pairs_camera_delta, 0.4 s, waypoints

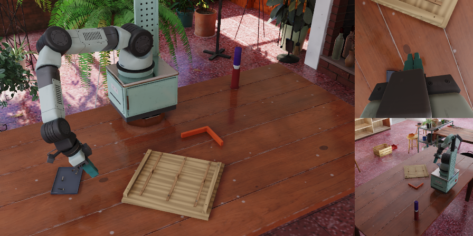R -301 194 1555, 44 68 58, 27 52 -81, 6. Camera 1068, 2 -84 -54

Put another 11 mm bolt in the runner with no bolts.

position x=+85 y=+9 z=-18 rotation rx=-3.7 ry=-1.4 rz=+25.9 grip=-6
